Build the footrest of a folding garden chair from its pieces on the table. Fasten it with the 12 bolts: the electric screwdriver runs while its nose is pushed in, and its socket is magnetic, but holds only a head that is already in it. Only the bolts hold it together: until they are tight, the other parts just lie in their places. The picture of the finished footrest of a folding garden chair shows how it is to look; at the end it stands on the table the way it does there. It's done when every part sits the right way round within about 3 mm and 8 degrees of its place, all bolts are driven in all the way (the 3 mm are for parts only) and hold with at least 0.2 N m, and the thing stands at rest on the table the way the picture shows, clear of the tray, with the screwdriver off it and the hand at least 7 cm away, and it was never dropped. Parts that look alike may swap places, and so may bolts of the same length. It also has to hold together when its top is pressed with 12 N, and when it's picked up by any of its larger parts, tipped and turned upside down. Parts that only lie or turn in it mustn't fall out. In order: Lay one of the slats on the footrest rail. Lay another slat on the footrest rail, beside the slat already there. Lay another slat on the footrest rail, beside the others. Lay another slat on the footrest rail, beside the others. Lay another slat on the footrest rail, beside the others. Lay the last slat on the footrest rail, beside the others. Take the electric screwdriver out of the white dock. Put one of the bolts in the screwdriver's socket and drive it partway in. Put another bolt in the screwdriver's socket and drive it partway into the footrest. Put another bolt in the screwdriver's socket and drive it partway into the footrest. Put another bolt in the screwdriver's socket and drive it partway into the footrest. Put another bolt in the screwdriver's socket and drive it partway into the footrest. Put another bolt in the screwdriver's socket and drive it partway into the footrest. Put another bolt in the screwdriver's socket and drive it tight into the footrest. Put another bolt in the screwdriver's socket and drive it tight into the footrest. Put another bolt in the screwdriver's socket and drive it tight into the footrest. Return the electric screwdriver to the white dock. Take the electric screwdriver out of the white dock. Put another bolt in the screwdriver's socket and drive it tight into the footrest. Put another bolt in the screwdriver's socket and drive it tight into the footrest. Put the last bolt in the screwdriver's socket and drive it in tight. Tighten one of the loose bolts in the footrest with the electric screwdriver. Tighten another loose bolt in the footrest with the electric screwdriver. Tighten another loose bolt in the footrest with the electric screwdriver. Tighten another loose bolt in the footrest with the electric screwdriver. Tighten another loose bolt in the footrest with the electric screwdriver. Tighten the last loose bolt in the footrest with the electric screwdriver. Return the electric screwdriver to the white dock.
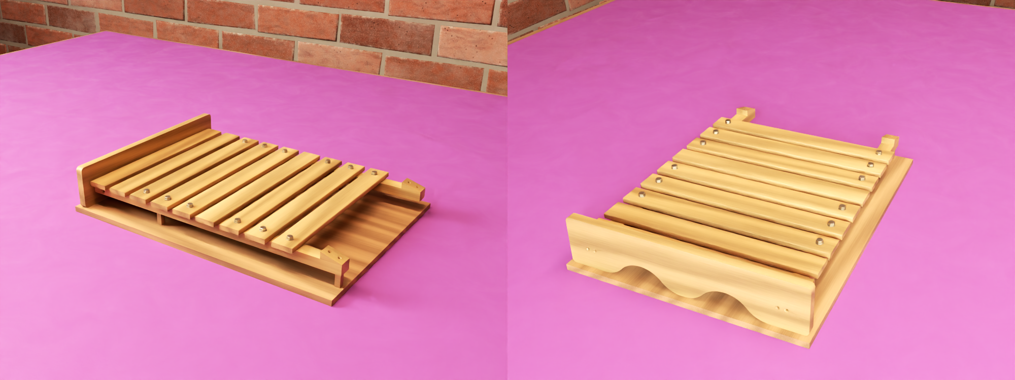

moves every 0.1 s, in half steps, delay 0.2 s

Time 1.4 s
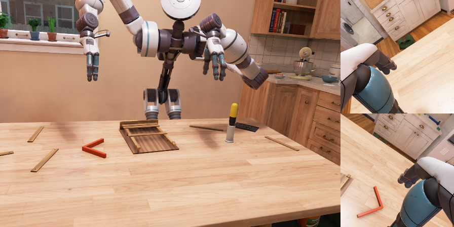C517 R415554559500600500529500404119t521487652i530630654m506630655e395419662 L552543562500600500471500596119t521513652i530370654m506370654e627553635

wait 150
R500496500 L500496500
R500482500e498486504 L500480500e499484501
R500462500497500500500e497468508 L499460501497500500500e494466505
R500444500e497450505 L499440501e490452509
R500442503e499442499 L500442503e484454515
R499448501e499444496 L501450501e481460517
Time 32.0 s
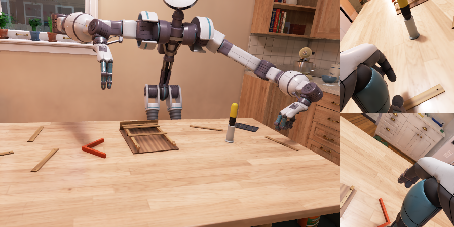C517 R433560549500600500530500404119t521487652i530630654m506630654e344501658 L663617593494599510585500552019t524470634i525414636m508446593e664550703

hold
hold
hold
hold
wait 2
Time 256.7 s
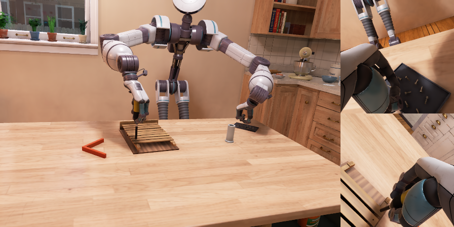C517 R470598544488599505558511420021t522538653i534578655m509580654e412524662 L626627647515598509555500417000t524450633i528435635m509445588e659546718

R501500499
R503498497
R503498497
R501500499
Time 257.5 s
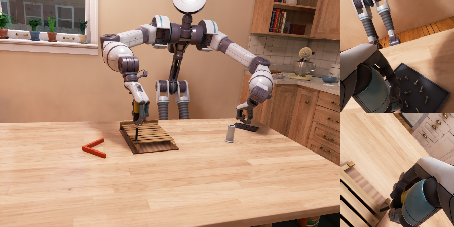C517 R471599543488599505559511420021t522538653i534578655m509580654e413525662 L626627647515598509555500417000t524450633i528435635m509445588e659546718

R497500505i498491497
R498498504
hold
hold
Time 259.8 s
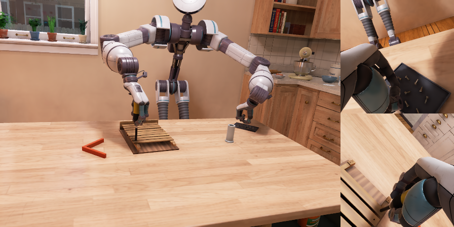C517 R470600543488599505558511420021t522538653i534578655m509580654e413525662 L626627647515598509555500417000t524450633i528435635m509445588e659546718

R502500496
hold
hold
R499500501
R498500504
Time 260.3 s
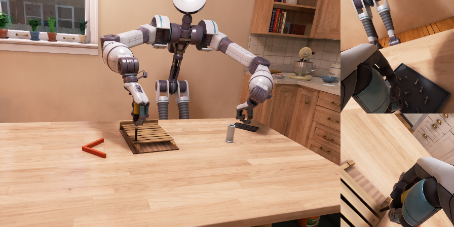C517 R470600543488599505558511420021t522538653i534578654m509580654e414525661 L626627647515598509555500417000t524450633i528435635m509445588e659546718

R497500505
R497500505
R498500507
hold
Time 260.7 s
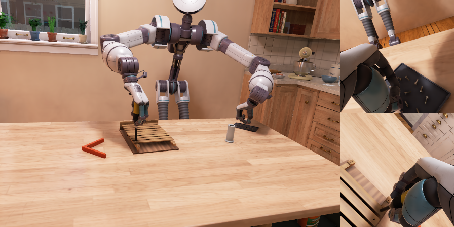C517 R470600544488599505558511420020t522538653i534578655m509580654e412525662 L626627647515598509555500417000t524450633i528435635m509445588e659546718

hold
hold
hold
hold
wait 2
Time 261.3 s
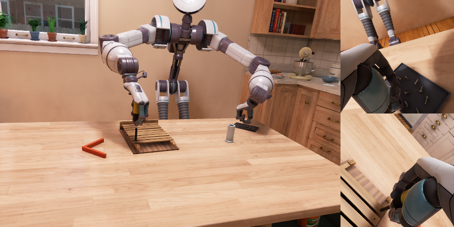C517 R470600544489599504558510420020t522538653i534578655m509580654e411525663 L626627647515598509555500417000t524450633i528435635m509445588e659546718

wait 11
R501502499
R502502496503500500500
R502502493
R502500493
R503500495
R503500495
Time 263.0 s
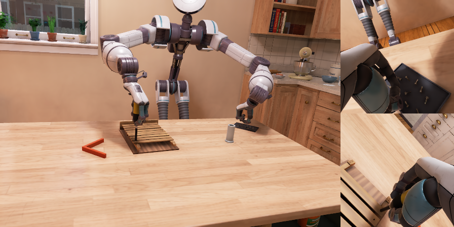C517 R470600543488599505559511420020t522538653i534578654m509580654e413526662 L626627647515598509555500417000t524450633i528435635m509445588e659546718

hold
Rt500524492i499492498
hold
hold
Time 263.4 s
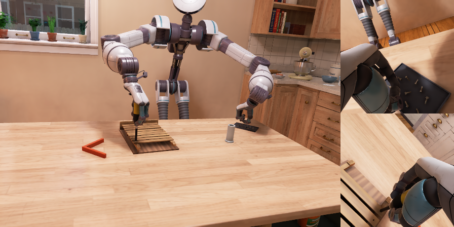C517 R470600543488599506558512420020t522538653i534578654m509580654e414526661 L626627647515598509555500417000t524450633i528435635m509445588e659546718

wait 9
Rt501524492
hold
hold
R500500500
R499500501
R498500504e488494505
R497500505
R497500505
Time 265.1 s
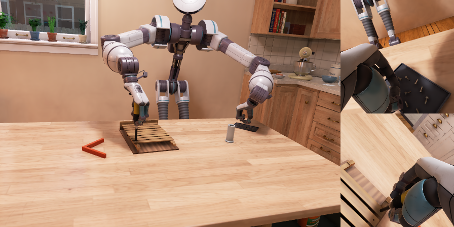C517 R470600543488599506558512420020t522538653i534578655m509580654e413525661 L626627647515598509555500417000t524450633i528435635m509445588e659546718

R498500507m499486494
Ri498491497
hold
hold
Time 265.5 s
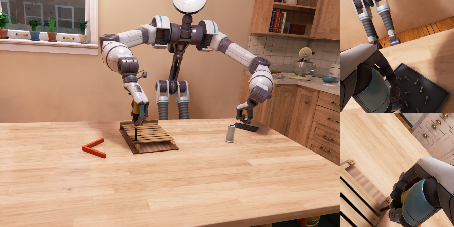C517 R470600544488599505558511420020t522538653i534578655m509580654e412525662 L626627647515598509555500417000t524450633i528435635m509445588e659546718

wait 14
R500502500
R500502497
R502502496
R502504496
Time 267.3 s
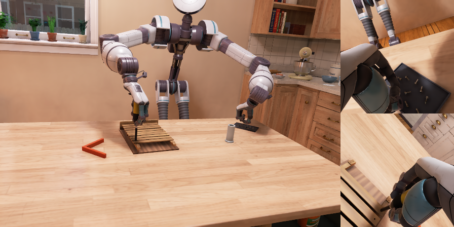C517 R470600544489599504558510420020t522538653i534578655m509580654e412525662 L626627647515598509555500417000t524450633i528435635m509445588e659546718

R500506497
R501508499
R500508500
R500508500
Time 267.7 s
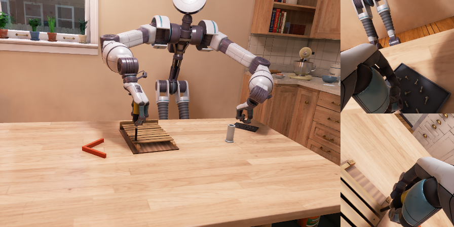C517 R470600543489599505559511420020t522538653i534578654m509580654e413525662 L626627647515598509555500417000t524450633i528435635m509445588e659546718

R499508499
hold
hold
hold
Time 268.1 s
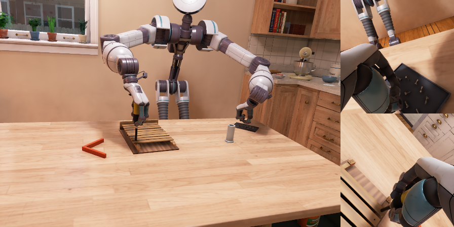C517 R470600543488599505558511420020t522538653i534578654m509580654e413525662 L626627647515598509555500417000t524450633i528435635m509445588e659546718

hold
hold
Rt500524492
hold
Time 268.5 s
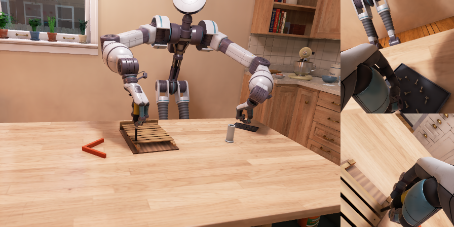C517 R470601543488599505559511420020t522538653i534578654m509580654e413525661 L626627647515598509555500417000t524450633i528435635m509445588e659546718

hold
hold
Rt501524492
hold
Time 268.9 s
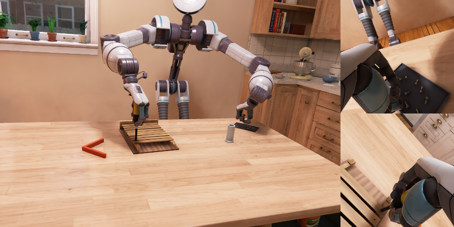C517 R470601543488599505559511420020t522538653i534578654m509580654e413525661 L626627647515598509555500417000t524450633i528435635m509445588e659546718

hold
hold
hold
hold
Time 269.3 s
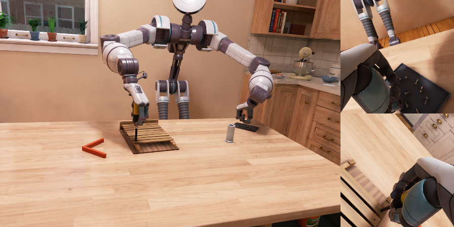C517 R470601543488599505559511420020t522538653i534578654m509580654e413526661 L626627647515598509555500417000t524450633i528435635m509445588e659546718

hold
hold
hold
hold
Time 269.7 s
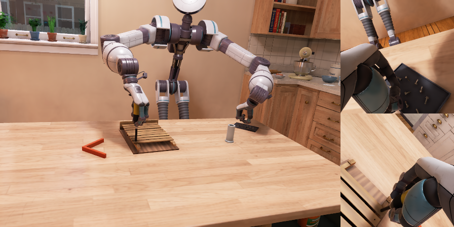C517 R470601543488599505559511420020t522538653i534578654m509580654e413526661 L626627647515598509555500417000t524450633i528435635m509445588e659546718

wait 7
R499504499
R499502499
R500498500
hold
hold
R499500499
hold
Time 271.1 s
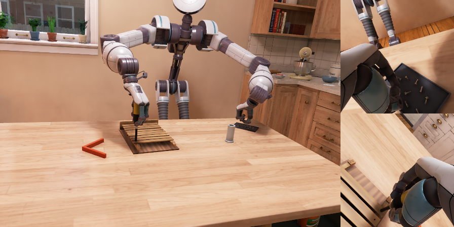C517 R470600543488599505558511420020t522538653i534578654m509580654e413525662 L626627647515598509555500417000t524450633i528435635m509445588e659546718

hold
R500500500
hold
hold
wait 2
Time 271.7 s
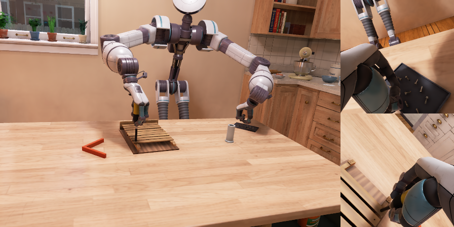C517 R470600543488599505558511420020t522538653i534578654m509580654e413525662 L626627647515598509555500417000t524450633i528435635m509445588e659546718

Rm500487495
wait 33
Rt502524492
hold
hold
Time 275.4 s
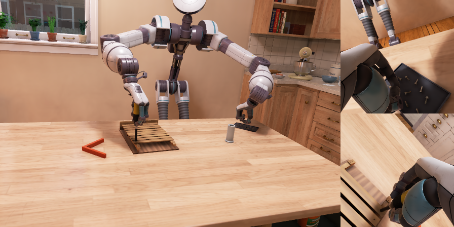C517 R470600543488599505558511420020t522538653i534578654m509580654e413525662 L626627647515598509555500417000t524450633i528435635m509445588e659546718

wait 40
Ri498492498
hold
hold
hold
hold
hold
hold
Rt501524491
hold
hold
hold
hold
hold
Rt501524492
hold
hold
hold
hold
hold
hold
hold
hold
hold
hold
L503502500t501500500i500500499
L508508503t501503500i500496500m500500502
L514514506t500506500i499493500m500500503
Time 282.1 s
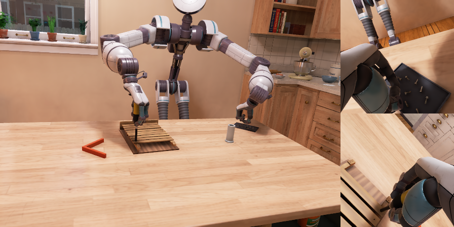C517 R470600543488599505558511420021t522538653i533578655m509580654e413525662 L626627647515598509555500417000t524450633i528435635m509445588e659546718

L516518509t500506500i499493500
L516516509i499495500m500500504
L515514508m500500502
L511510506t500501500m500500502
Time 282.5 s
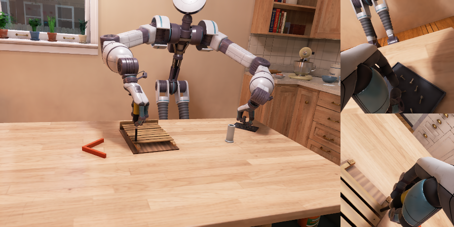C517 R470600543488599505558511420021t522538653i533578655m509580654e413525662 L629630649515598510556500417000t524456633i527428635m509445591e660547719

hold
hold
hold
hold
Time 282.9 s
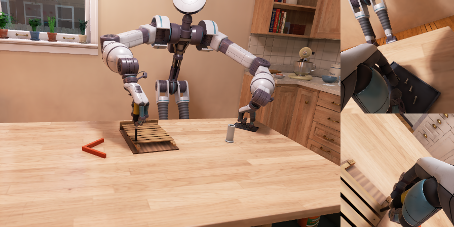C517 R470600543488599505558511420021t522538653i533578655m509580654e413525662 L631632649515598509555500417000t524457633i527427635m509445593e660547720

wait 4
Rt500524492 L500502500
L500506500
L500510500
L500510500
L500510500
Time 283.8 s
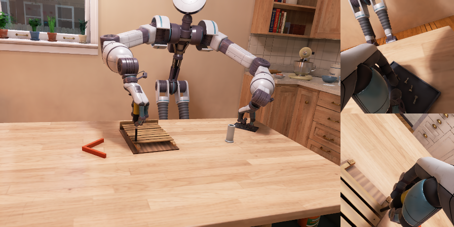C517 R470600543488599505558511420021t522538653i533578655m509580654e413525662 L631633649515598509555500417000t524457633i527427635m509445593e660548720

L500510500
L500510500
L501508499
hold
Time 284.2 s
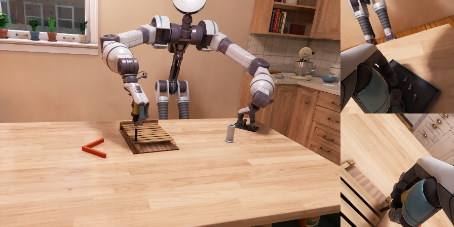C517 R470600543488599505558511420021t522538653i533578655m509580654e413525662 L631635649515598510556500417000t524457633i527427635m509445593e659549720

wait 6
Rt501524492
hold
L499502501
hold
L500504500
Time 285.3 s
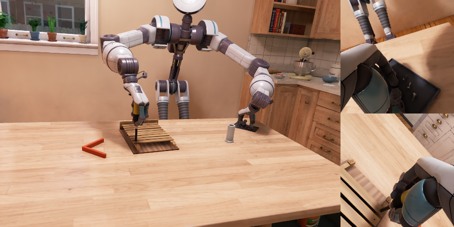C517 R470600543488599505558511420021t522538653i533578655m509580654e413525662 L631635649515598509555500417000t524457633i527427635m509445593e659549720

hold
R500498500i499492497m499486494 L500500500
Lt500501501
hold
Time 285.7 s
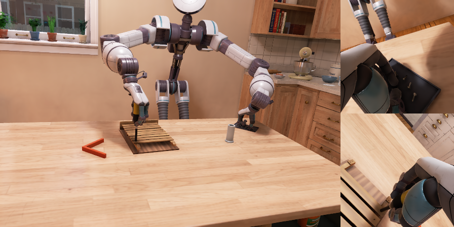C517 R470600543488599505558511420021t522538653i533578655m509580654e413525662 L631635649515598509555500417000t524456633i527427635m509445593e659549720

hold
hold
Lt500501501
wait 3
Lt499498500i500503500
Lt500496500i501504500
Lt500496500i501505500
Lt500496500i500505500
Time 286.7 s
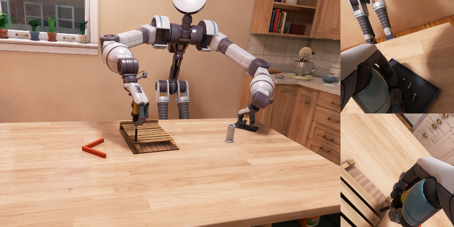C517 R470600543488599505558511420020t522538653i534578654m509580654e413525662 L631635649515598509555500417000t524456633i527428635m509445593e659549720

Lt500497500i500504500
Lt500497500i500503500
Lt500500501i500500501
Lt500499499i500502499m500500499
